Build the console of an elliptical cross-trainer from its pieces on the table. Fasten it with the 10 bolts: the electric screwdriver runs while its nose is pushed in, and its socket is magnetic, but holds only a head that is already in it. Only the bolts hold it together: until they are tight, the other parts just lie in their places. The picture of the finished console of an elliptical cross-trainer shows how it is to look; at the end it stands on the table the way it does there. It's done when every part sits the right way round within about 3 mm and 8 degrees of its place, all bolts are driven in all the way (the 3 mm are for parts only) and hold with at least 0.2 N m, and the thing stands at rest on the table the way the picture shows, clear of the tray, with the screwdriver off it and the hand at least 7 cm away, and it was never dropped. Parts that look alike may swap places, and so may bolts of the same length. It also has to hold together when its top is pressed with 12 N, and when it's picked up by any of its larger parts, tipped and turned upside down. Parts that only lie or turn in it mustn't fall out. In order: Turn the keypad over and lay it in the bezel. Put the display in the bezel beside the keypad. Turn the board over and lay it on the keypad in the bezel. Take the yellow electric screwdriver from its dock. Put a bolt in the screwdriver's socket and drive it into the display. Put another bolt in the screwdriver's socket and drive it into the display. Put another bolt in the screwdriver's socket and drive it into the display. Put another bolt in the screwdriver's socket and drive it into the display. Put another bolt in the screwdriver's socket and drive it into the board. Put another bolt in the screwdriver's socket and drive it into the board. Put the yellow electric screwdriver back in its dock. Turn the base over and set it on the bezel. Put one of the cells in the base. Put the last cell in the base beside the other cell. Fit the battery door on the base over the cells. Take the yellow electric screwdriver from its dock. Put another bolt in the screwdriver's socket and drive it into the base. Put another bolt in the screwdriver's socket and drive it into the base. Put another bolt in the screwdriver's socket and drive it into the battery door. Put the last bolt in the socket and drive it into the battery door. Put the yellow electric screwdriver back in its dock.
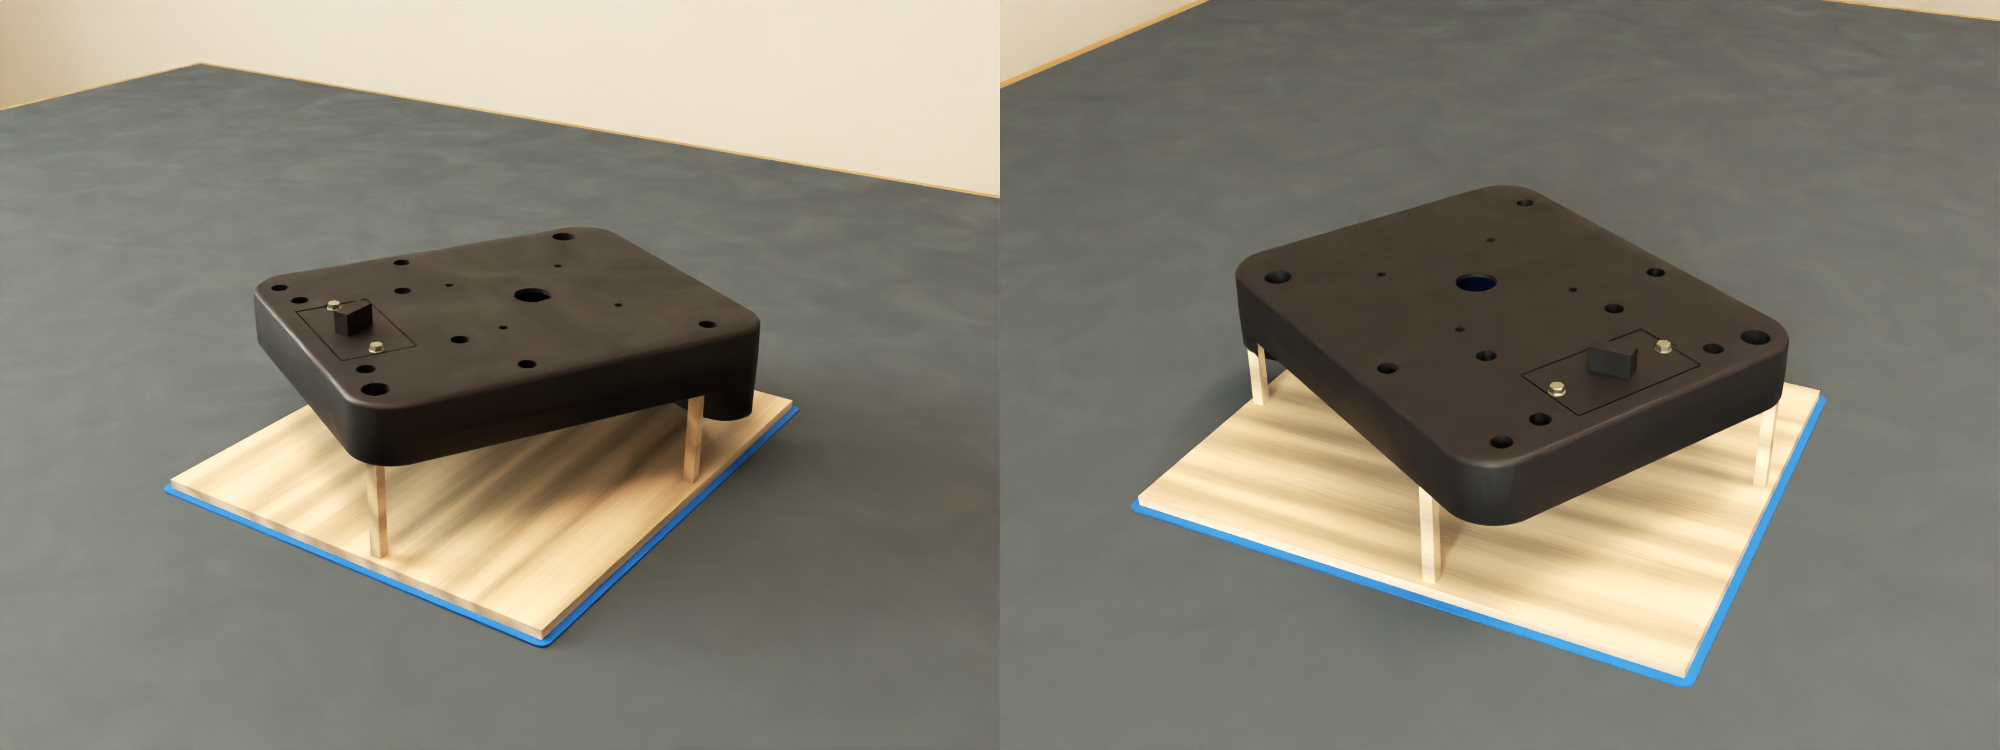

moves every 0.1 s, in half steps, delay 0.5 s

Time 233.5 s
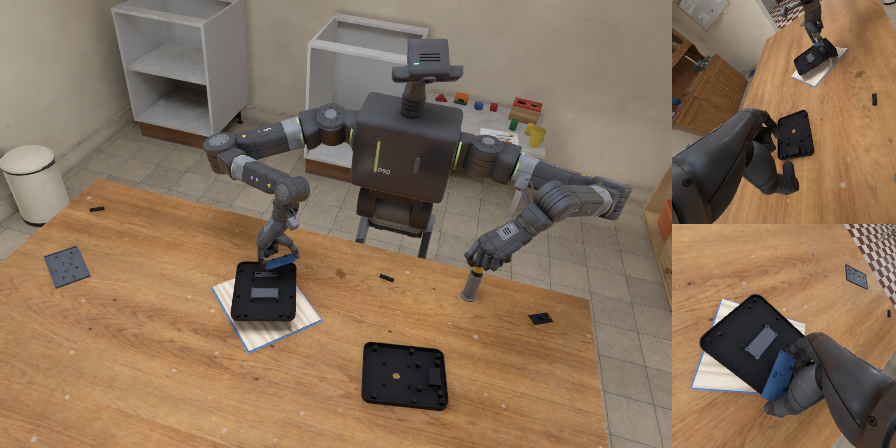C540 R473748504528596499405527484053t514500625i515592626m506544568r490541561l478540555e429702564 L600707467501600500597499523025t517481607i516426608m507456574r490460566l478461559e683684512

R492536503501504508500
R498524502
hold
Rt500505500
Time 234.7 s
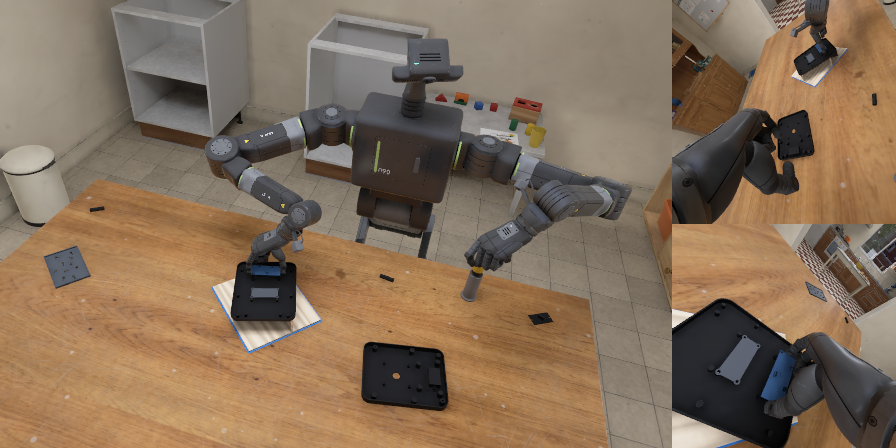C540 R465759506500600499400499495053t515500624i515592626m506544568r490541561l478540555e431700557 L600707467501600500597499523025t517481607i516426608m507456574r490460566l478461559e683684512

E427514
hold
hold
hold
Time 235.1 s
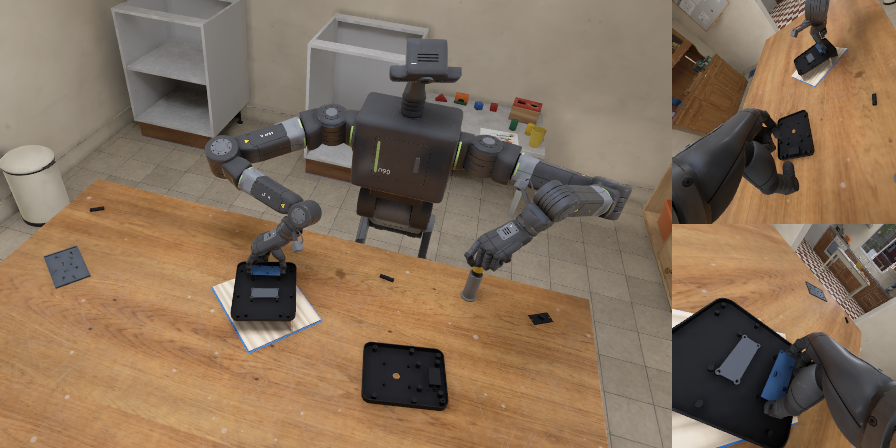C540 R465759506500600499400500495053t515500624i515592626m506544568r490541561l478540555e431700557 L600707467501600500597499523025t517481607i516426608m507456574r490460566l478461559e683684512

hold
hold
hold
hold
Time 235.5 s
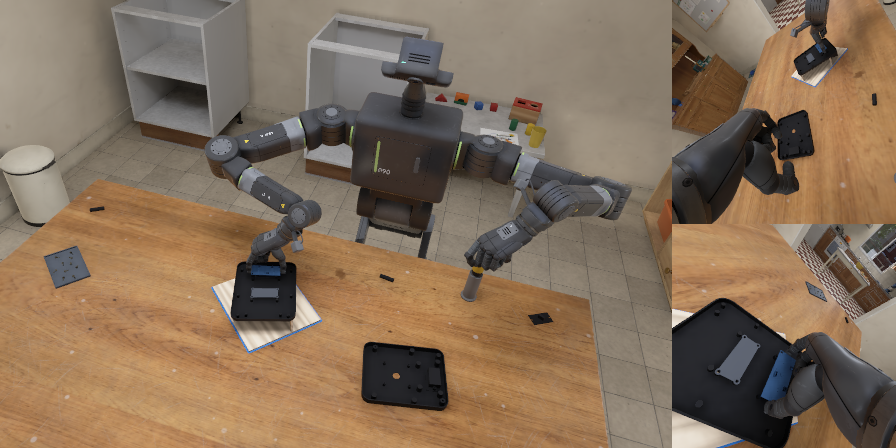C540 R465759506500600499400500495053t515500624i515592626m506544568r490541561l478540555e431700557 L600707467501600500597499523025t517481607i516426608m507456574r490460566l478461559e683684512

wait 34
R500502500
R501510502502500499500
R501516502
R501514502
R501510502
hold
hold
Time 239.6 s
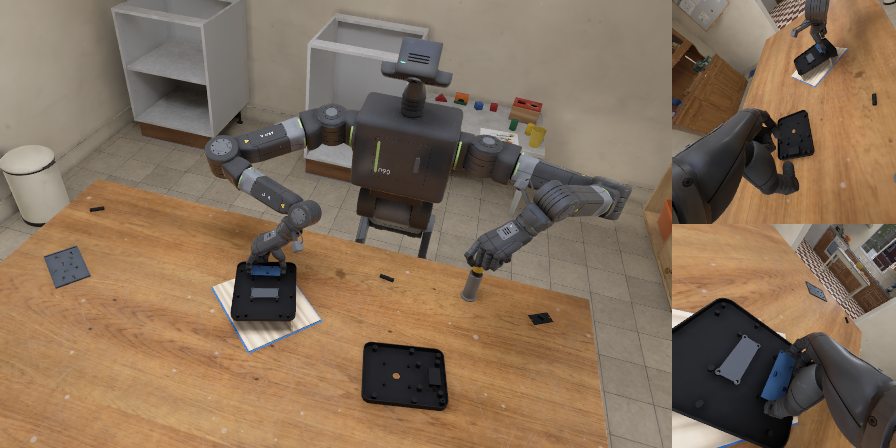C540 R465760506500600499400500495053t515500624i515592626m506544568r490541561l478540555e431701557 L600707467501600500597499523025t517481607i516426608m507456574r490460566l478461559e683684512

hold
hold
hold
hold
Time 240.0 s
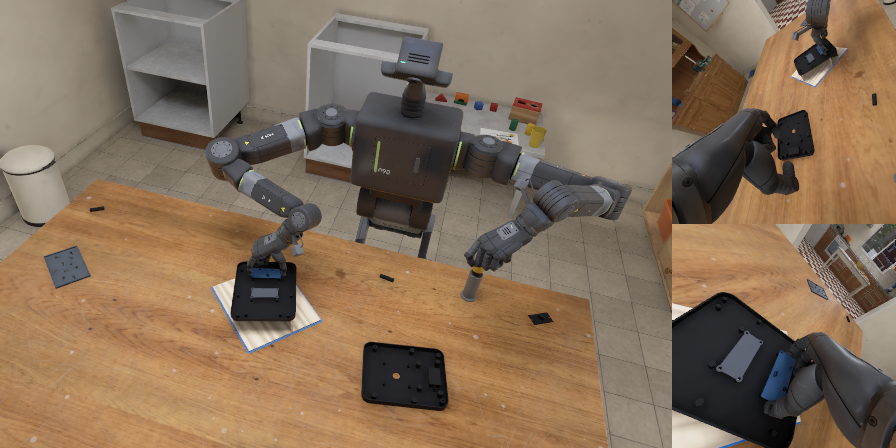C540 R465763506500600500400500495053t515500624i515592626m506544568r490541561l478540555e431702557 L600707467501600500597499523025t517481607i516426608m507456574r490460566l478461559e683684512

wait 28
R498502501
R499504502
R499506502
R500498500
R498498501i500496500
hold
hold
hold
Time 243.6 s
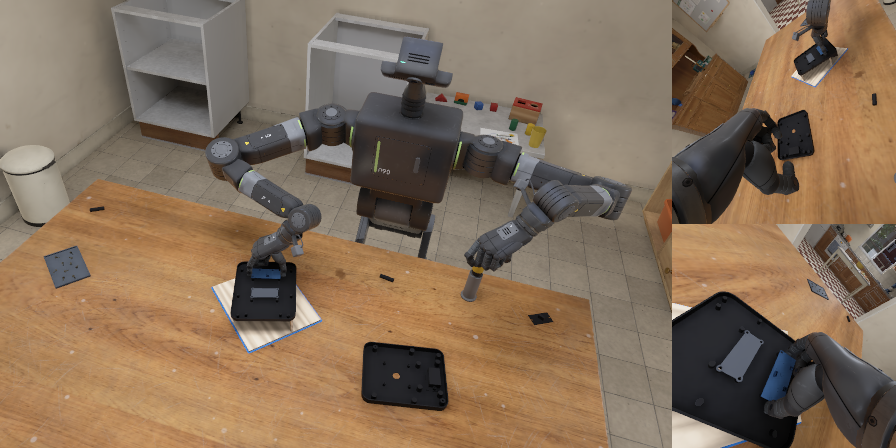C540 R465763506500600500400500495053t515500624i515592626m506544568r490541561l478540555e431702557 L600707467501600500597499523025t517481607i516426608m507456574r490460566l478461559e683684512

hold
hold
hold
Rt500502500i500498500
